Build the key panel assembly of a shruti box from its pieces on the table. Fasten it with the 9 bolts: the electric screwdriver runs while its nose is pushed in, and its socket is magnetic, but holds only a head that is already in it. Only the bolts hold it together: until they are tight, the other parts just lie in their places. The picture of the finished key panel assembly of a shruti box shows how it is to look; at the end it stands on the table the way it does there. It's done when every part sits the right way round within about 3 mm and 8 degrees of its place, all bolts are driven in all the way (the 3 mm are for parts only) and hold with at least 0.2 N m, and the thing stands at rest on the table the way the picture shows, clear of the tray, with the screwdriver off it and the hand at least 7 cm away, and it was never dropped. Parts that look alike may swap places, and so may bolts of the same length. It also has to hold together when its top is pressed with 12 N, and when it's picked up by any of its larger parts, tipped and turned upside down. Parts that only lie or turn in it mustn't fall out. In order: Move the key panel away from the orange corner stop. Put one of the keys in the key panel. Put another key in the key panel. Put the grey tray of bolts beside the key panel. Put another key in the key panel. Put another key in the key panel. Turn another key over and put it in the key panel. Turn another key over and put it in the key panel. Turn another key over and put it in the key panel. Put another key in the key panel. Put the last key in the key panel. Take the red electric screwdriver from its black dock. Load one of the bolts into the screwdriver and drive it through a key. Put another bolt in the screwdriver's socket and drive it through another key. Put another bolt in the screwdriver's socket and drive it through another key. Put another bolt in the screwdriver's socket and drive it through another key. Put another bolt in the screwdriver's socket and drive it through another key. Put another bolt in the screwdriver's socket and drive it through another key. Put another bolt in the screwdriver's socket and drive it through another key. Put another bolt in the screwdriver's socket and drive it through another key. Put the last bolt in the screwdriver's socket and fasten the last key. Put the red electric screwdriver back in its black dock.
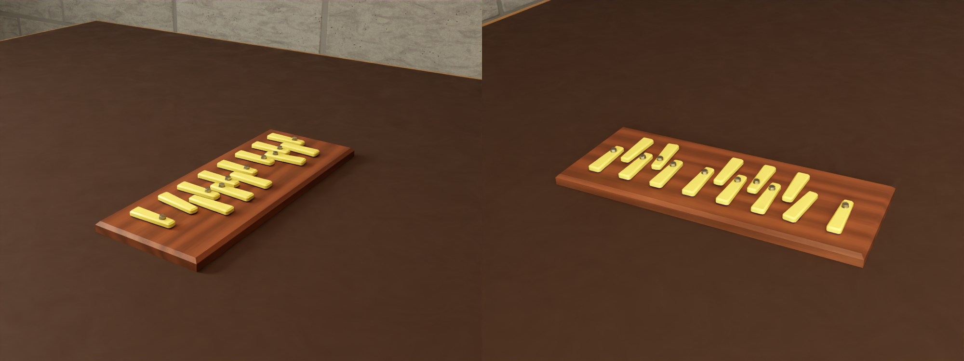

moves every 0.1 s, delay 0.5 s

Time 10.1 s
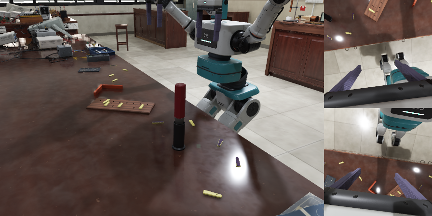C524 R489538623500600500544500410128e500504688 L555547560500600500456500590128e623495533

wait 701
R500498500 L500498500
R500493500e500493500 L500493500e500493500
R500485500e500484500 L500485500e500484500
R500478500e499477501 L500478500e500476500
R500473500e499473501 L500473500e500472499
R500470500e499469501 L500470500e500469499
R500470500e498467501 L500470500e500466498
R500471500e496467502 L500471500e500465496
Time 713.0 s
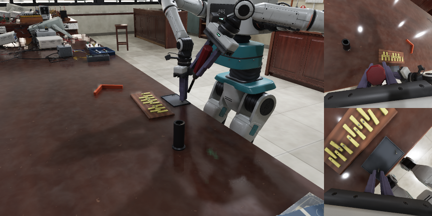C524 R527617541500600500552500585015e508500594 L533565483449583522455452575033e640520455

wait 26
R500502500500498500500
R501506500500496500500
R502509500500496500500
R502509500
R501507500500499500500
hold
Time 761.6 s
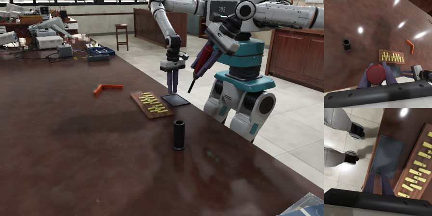C524 R515618565500600500417500444020e493506623 L534565482448583521455452575033e642517456

hold
R499500500500500500486
hold
hold
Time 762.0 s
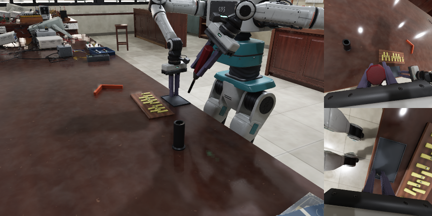C524 R517621564500600500416500446020e493509620 L533565483448583521455452575033e642517456

hold
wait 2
R501500500
R502499498500500500497
R502499496
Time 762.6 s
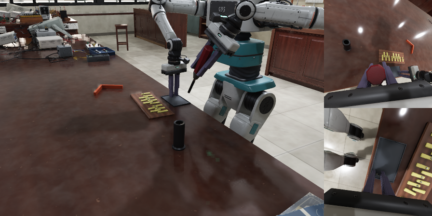C524 R516621564500600500416500446013e493509620 L534565483448583521455452575033e642517456

R502500495500500500505
R503500495
R503500495
R502500497500500500514
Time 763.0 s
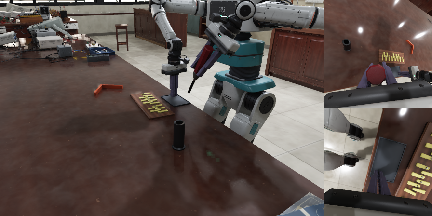C524 R516621564500600500416500446006e493509620 L534565483448583521455452575033e642517456

R501500499500500500506
hold
hold
hold
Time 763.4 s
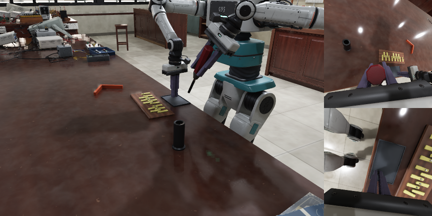C524 R517621562500600500416500446006e494509618 L534565483448583521455452575033e642517456

hold
R500498500
R500496500
R499494502500500500503
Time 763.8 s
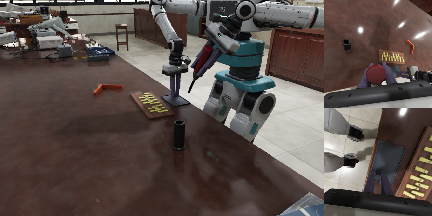C524 R518621561500600500416500446012e494509617 L534565483448583521455452575033e642517456

R497493505
R496493506
R496494505500500500495
R497497504
hold
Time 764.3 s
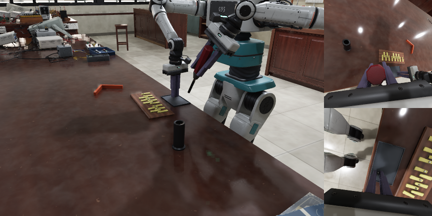C524 R518620561500600500416500446012e494509617 L534565483448583521455452575033e642517456

R500500501500500500504
hold
hold
hold
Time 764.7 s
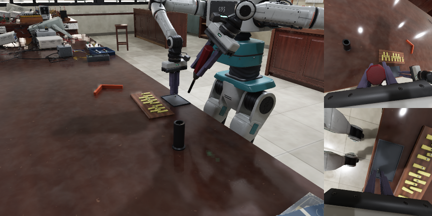C524 R516618563500600500416500446015e493507620 L534565483448583521455452575033e642517456

hold
hold
hold
hold
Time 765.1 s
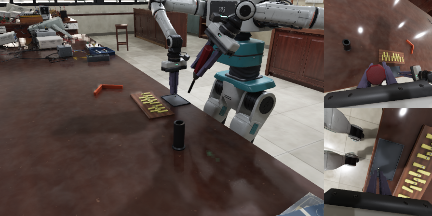C524 R516617564500600500416500446009e493507621 L534565483448583521455452575033e642517456

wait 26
R500501500500503501500
R501503500500506501500
R502506500500509500500
R501507500500511499500
R501507500500508500500
R501507500
R501505500
hold
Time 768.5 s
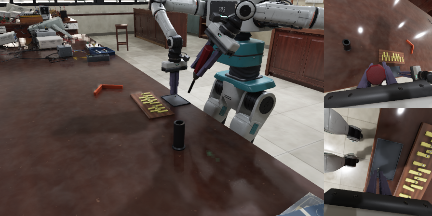C524 R516618563499600500413499451009e493507620 L534565483448583521455452575033e642517456

hold
R500501500500500500491
hold
hold
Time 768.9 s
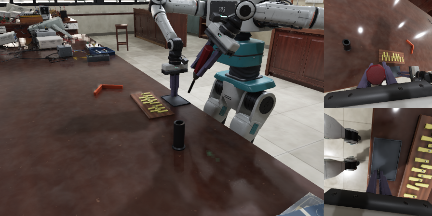C524 R517621563499600500409500459009e493509619 L534565483448583521455452575033e642517456

hold
hold
hold
hold
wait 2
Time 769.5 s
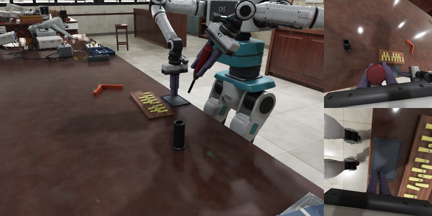C524 R517621564500600500409500459002e493509619 L534565483448583521455452575033e642517456

hold
hold
hold
hold
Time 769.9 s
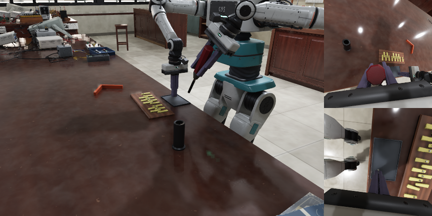C524 R517621563500600500409500459002e493509619 L534565483448583521455452575033e642517456

hold
R500498500 L500499504
R500493500e501493501 L499499509
R499487498498499499500 L496500519
R498483495495499497500 L494501529e486499497
R497485492487498494500 L491501538
R498490489480497490500 L490502545
R499493487476496487500 L490503548
R498491484475496487500 L490502547
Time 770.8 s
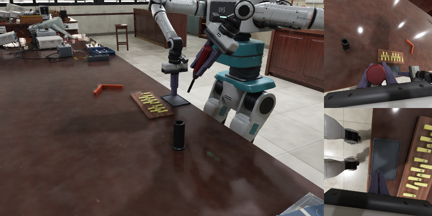C524 R517619563499600499409499459002e493508619 L533566485448583521455452575033e641518456

R498491485475497487500 L490503545
R497490485475497487500 L490503545e456501502
R497491487476497488500 L491504540
R497491489479497489500 L494504533
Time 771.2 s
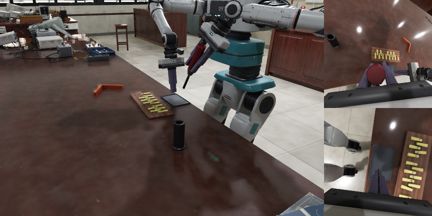C524 R516614560508598482410500456002e491507632 L530567500448583521455453575033e632519454

R499493492484498492500 L495508524501500500500
R500495495490498495500 L495510516
R500498497495499498500 L496511510
L497510507
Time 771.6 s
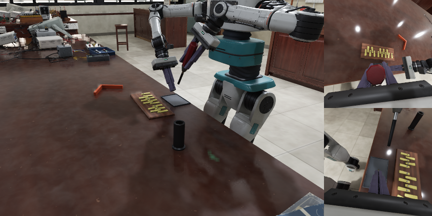C524 R515609552531579446413501451002e492520654 L524568522448583521455452575033e613520453

L499506504
hold
hold
hold
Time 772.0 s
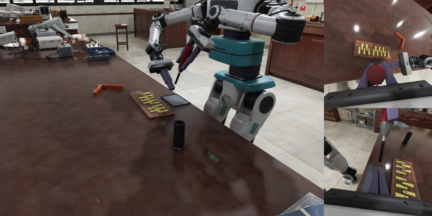C524 R514607550540562433414500448002e497534663 L522572532448583521455452575033e601523456

L500499500
hold
hold
hold
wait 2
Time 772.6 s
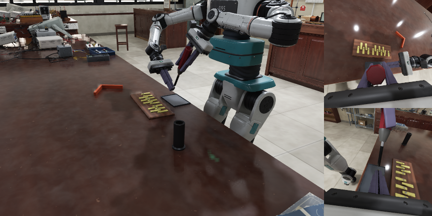C524 R514607549540562433414500448002e497535663 L521575533448583521455452575033e599525457

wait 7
L500499500
L499501501
L498504503
L498504503
R500499501 L499502502
L500501501
R500499500 L500501501
L500500501
L500500501
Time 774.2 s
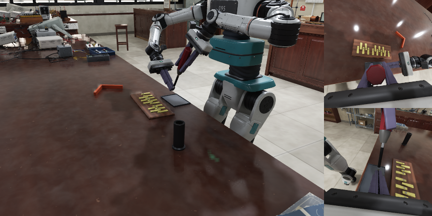C524 R514607549540562433414500448002e497535663 L520576534448582521455452575033e598525457

hold
L500500501
hold
hold
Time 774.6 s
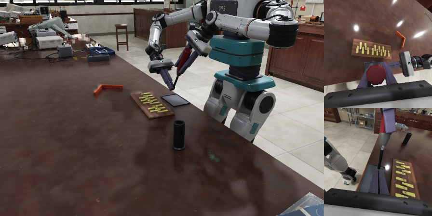C524 R514607550540562433414500448002e497535663 L520577534448583521455452575033e597526458

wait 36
L500500502
L499499502
L499499503
hold
L499499502
hold
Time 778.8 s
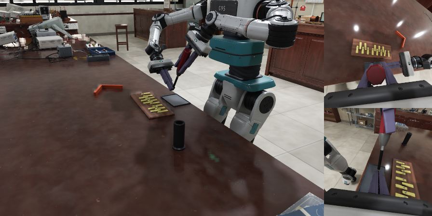C524 R514607550540562433414500448002e497535663 L520577535448583521455452575033e597526458

hold
hold
hold
hold
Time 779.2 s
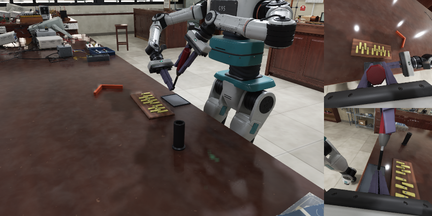C524 R514607550540562433414500448002e497535663 L520577535448583520454453575033e595526458

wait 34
L499500502
L499501503
L499503503
L499503503
L499503503
L499504504
hold
L499502502
hold
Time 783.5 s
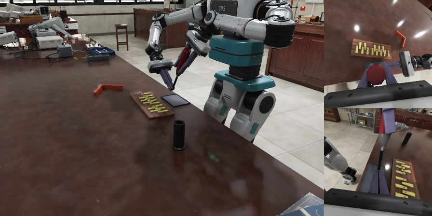C524 R514607550540563433414500448002e497535663 L519578535448583520454453576033e595526458

hold
hold
L500499500
L500498500
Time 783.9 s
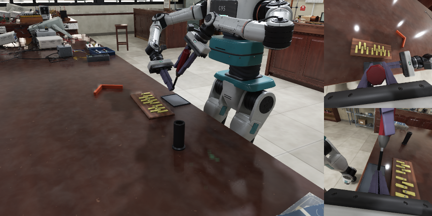C524 R514607550540563433414500448002e497535663 L519579536448583520454453575033e594527459

L500497500
L500498500
hold
hold
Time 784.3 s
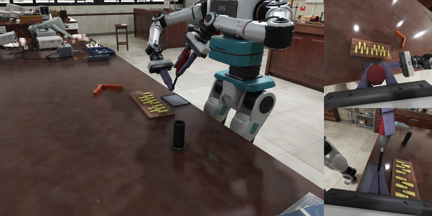C524 R514607550540563433414500448001e497535663 L519579536448583521454452575033e595527459

hold
hold
hold
hold
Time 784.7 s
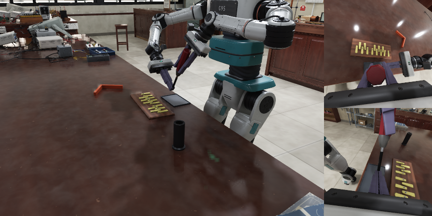C524 R514607550540562433414499448001e497535663 L519578536448583521455452575033e595527458

hold
hold
hold
hold
hold
R501500499499500499514
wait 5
R500501501
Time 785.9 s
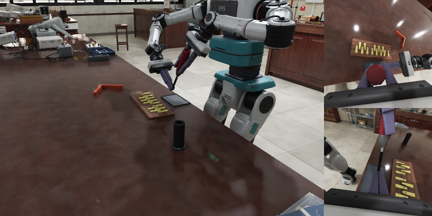C524 R514607550540562433414500448001e497535663 L519578535448583521455452575033e595527458

hold
hold
L500498500
Le499496499
hold
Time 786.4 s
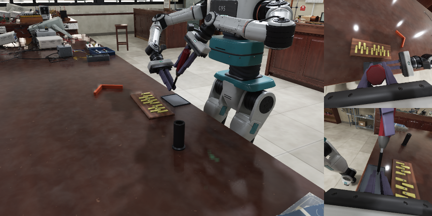C524 R514607549541561432414500448015e497536663 L519578536448583521455452575033e595527458

hold
hold
R499499501 L501498499
R499497503 L502494498
R497496503500500500503 L501489494499500500500
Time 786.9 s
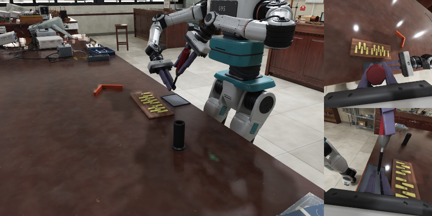C524 R514607549541561432414500448015e497536664 L519578536448583521455452575033e595526458

R495497497 L499487488497500498500
R494499488500500500495 L492490481494500496500
R493501477499500500500 L482497474490500495500
R490502469499501499491 L475503470487500493500
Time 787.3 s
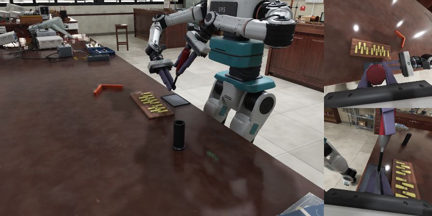C524 R514607549541561432414500448015e497536664 L519578536448583521455452575033e595526458

R488503464499501499500e494506467 L472504468485499492500
R488503462498501500495 L471502467485499492500
R488503461498501500500 L472502467485500492500
R489504462499502499495 L474503470487500493500
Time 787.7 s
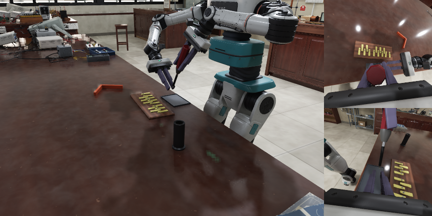C524 R512606548541561432414500448018e497536662 L518574531450585517453457577033e595522458

R490505465499502500500 L480504477489500495500
R492506472499501500500 L486506485492500497500
R494509482499501500500 L492510492495500499500
R497512491 L497513497
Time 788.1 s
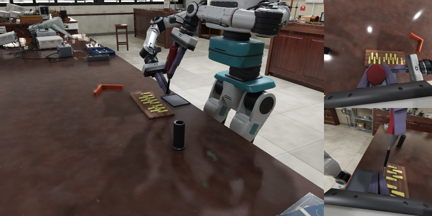C524 R508607533541559431414500449003e494540648 L507575517461592499449480584033e583518463

R498511497 L500512499
R499508499 L501508500
hold
R500501500 L500500500
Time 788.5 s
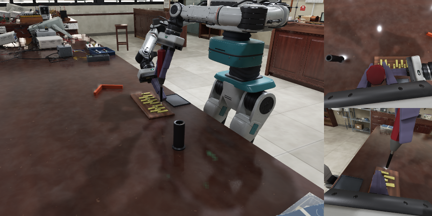C524 R503609518541558429413500450000e495544634 L498578506470594483448499586033e575515469

hold
hold
hold
hold
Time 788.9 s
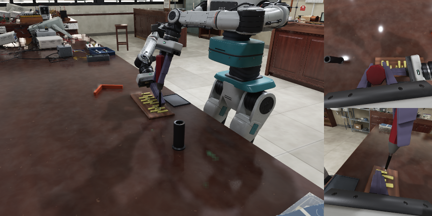C524 R503613516541557429413500450000e497547630 L497583505470594482448500586033e574518469

hold
hold
hold
hold
hold
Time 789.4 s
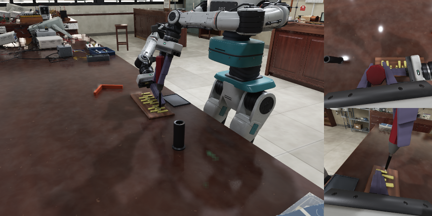C524 R503614515540557429413500451000e497548630 L497584505470594482448500586033e574518469

hold
hold
hold
hold
hold
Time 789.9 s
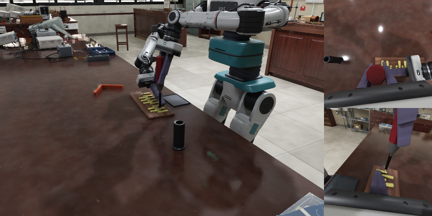C524 R502614515540557429413500451000e497548630 L497584505470594482448500586033e574518469

hold
hold
hold
hold
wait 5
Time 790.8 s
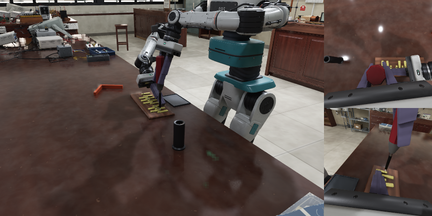C524 R502614515540557429413500451000e497548630 L497584505470594482448500586033e574518469

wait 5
R500501501 L501499501
R500503501 L502500502
R500504501 L502501502
R501503501 L501502501
R500503501 L500502500
R500503500 L500502500
R500502500 L500501500
